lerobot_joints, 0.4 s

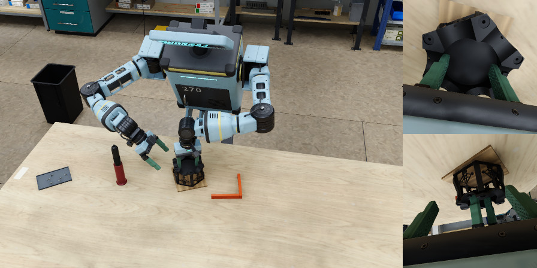R joints 101 47 -79 105 103 -57 -40, 500 -93 876, 0 67 -75, -100 0 0, 110. L joints 116 17 -95 96 -93 83 -74, 480 19 841, -2 -3 -100, 45 -89 2, 65. Torso joints 373. Base. Camera 1743 414 2098, -75 -20 -64, -23 97 -3
{"right_j1.pos": 101.3, "right_j2.pos": 46.8, "right_j3.pos": -78.9, "right_j4.pos": 105.3, "right_j5.pos": 103.2, "right_j6.pos": -56.9, "right_j7.pos": -40.4, "right_grip.pos": 100, "left_j1.pos": 115.8, "left_j2.pos": 16.8, "left_j3.pos": -94.9, "left_j4.pos": 95.9, "left_j5.pos": -93.3, "left_j6.pos": 82.7, "left_j7.pos": -73.8, "left_grip.pos": 59, "t1.pos": 373.2, "forward.pos": 0.0, "left.pos": 0.0, "turn_left.pos": 0.0}

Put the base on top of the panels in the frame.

{"right_j1.pos": 101.3, "right_j2.pos": 46.8, "right_j3.pos": -78.9, "right_j4.pos": 105.3, "right_j5.pos": 103.2, "right_j6.pos": -56.9, "right_j7.pos": -40.4, "right_grip.pos": 100, "left_j1.pos": 116.3, "left_j2.pos": 15.7, "left_j3.pos": -95.9, "left_j4.pos": 95.7, "left_j5.pos": -94.3, "left_j6.pos": 83.7, "left_j7.pos": -72.7, "left_grip.pos": 82, "t1.pos": 373.2, "forward.pos": 0.0, "left.pos": 0.2, "turn_left.pos": 0.0}
